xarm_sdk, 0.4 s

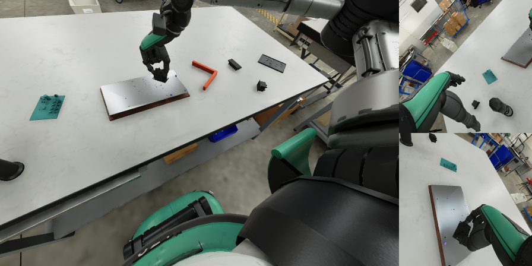R 568 -154 102, -9 -10 -99, 72 68 -13, 13, tips 15 30 124, 16 71 125, 6 45 63, -10 43 56, -22 42 51. L 501 330 284, 0 0 -100, -97 26 0, 96, tips 15 12 123, 21 -106 124, 4 -106 125, -13 -107 122, -28 -104 102. Base. Head -30 47. Camera 176 -40 403, 38 -34 -86, -49 -86 13
right.set_servo_cartesian([568.4, -153.7, 102.0, -172.5, 0.6, 133.3])
right.set_gripper_position(113)
right.move_thumb(15.1, 29.9, 124.0)
right.move_index(15.6, 70.7, 125.3)
right.move_middle(6.4, 44.7, 62.9)
right.move_ring(-10.4, 42.9, 55.6)
right.move_little(-22.1, 42.2, 50.7)
left.set_servo_cartesian([501.5, 330.0, 284.1, -179.9, 0.0, -105.1])
left.set_gripper_position(850)
left.move_thumb(15.0, 12.0, 123.1)
left.move_index(21.1, -105.7, 124.2)
left.move_middle(4.0, -106.2, 125.3)
left.move_ring(-12.5, -106.9, 121.6)
left.move_little(-28.1, -104.4, 102.2)
base.move(0.0, 0.0, 0.0)
head.move(-30.3, 47.2)

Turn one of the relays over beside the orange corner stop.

right.set_servo_cartesian([592.5, -145.7, 107.9, -172.6, 0.7, 150.8])
right.set_gripper_position(0)
right.move_thumb(16.8, 46.3, 119.2)
right.move_index(17.5, 54.2, 121.3)
right.move_middle(6.4, 44.5, 63.0)
right.move_ring(-10.6, 43.2, 55.5)
right.move_little(-21.7, 42.1, 50.6)
left.set_servo_cartesian([501.2, 329.9, 285.1, -179.8, 0.0, -105.1])
base.move(0.1, 0.0, 0.0)
